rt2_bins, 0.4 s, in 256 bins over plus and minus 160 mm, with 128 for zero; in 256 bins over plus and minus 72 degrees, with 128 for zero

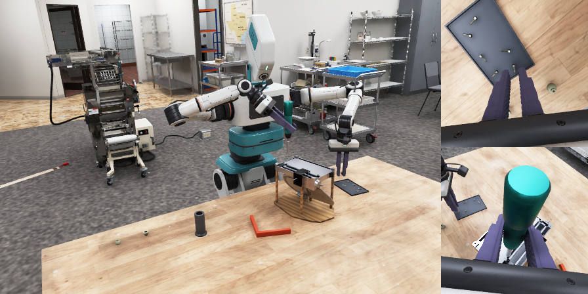R 456 -86 348, 55 54 -64, 71 -71 0, 30. L 426 238 54, 0 -1 -100, -54 -84 1, 15. Base. Camera 1533 -942 768, -85 41 -34, 45 89 -5

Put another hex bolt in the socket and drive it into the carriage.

0 127 124 119 128 128 128 255 128 128 121 129 128 129 233 128 128 128
